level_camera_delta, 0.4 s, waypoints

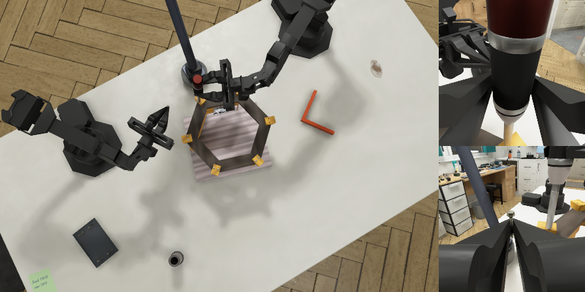R -159 1148 330, 50 15 86, 87 -3 -50, 2. L -59 1097 378, -96 29 -7, -8 0 100, 30. Camera 1414, 0 98 19, 100 0 0

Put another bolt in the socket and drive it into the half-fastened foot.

R500500500500500500498 L497497499501497497495
